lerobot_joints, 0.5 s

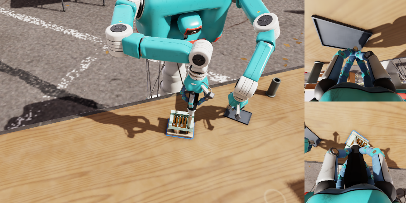R joints 90 43 -70 79 -87 94 4, 539 -162 211, 1 0 -100, -63 -77 -1, 27, tips 0 -20 123, 21 0 123, 0 20 122, -19 0 123. L joints 92 14 -103 50 -63 89 -26, 479 89 41, -35 20 -91, 22 -93 -29, 0, tips 0 5 123, 7 0 123, 0 -5 123, -6 0 124. Torso joints 394. Base. Camera 1136 -525 922, -65 22 -72, 31 95 1
{"right_j1.pos": 90.0, "right_j2.pos": 42.7, "right_j3.pos": -69.5, "right_j4.pos": 78.7, "right_j5.pos": -86.6, "right_j6.pos": 94.3, "right_j7.pos": 4.0, "right_grip.pos": 21, "right_thumb_x.pos": 0.0, "right_thumb_y.pos": -20.2, "right_thumb_z.pos": 122.7, "right_index_x.pos": 21.0, "right_index_y.pos": 0.0, "right_index_z.pos": 122.8, "right_middle_x.pos": 0.0, "right_middle_y.pos": 20.2, "right_middle_z.pos": 122.2, "right_ring_x.pos": -19.1, "right_ring_y.pos": 0.0, "right_ring_z.pos": 122.5, "left_j1.pos": 91.6, "left_j2.pos": 14.2, "left_j3.pos": -103.0, "left_j4.pos": 49.8, "left_j5.pos": -62.7, "left_j6.pos": 88.6, "left_j7.pos": -26.1, "left_grip.pos": 0, "left_thumb_x.pos": 0.0, "left_thumb_y.pos": 5.2, "left_thumb_z.pos": 122.6, "left_index_x.pos": 7.4, "left_index_y.pos": 0.0, "left_index_z.pos": 122.9, "left_middle_x.pos": 0.0, "left_middle_y.pos": -5.4, "left_middle_z.pos": 123.1, "left_ring_x.pos": -6.5, "left_ring_y.pos": 0.0, "left_ring_z.pos": 124.2, "t1.pos": 393.8, "forward.pos": 0.0, "left.pos": 0.0, "turn_left.pos": 0.0}

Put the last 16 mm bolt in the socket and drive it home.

{"right_j1.pos": 90.1, "right_j2.pos": 42.8, "right_j3.pos": -69.5, "right_j4.pos": 78.7, "right_j5.pos": -86.5, "right_j6.pos": 94.4, "right_j7.pos": 4.0, "right_grip.pos": 10, "right_thumb_x.pos": 1.0, "right_thumb_y.pos": 1.8, "right_thumb_z.pos": 109.7, "right_index_x.pos": -13.9, "right_index_y.pos": 3.0, "right_index_z.pos": 98.8, "right_middle_x.pos": 5.0, "right_middle_y.pos": -11.7, "right_middle_z.pos": 100.7, "right_ring_x.pos": 11.9, "right_ring_y.pos": 3.0, "right_ring_z.pos": 101.6, "left_j1.pos": 91.6, "left_j2.pos": 14.2, "left_j3.pos": -103.0, "left_j4.pos": 49.8, "left_j5.pos": -62.7, "left_j6.pos": 88.6, "left_j7.pos": -26.1, "left_grip.pos": 0, "left_thumb_x.pos": 0.0, "left_thumb_y.pos": -10.5, "left_thumb_z.pos": 111.9, "left_index_x.pos": -16.3, "left_index_y.pos": 0.0, "left_index_z.pos": 106.3, "left_middle_x.pos": 0.0, "left_middle_y.pos": 18.3, "left_middle_z.pos": 105.4, "left_ring_x.pos": 20.2, "left_ring_y.pos": 0.0, "left_ring_z.pos": 104.6, "t1.pos": 393.8, "forward.pos": 0.0, "left.pos": 0.0, "turn_left.pos": 0.0}
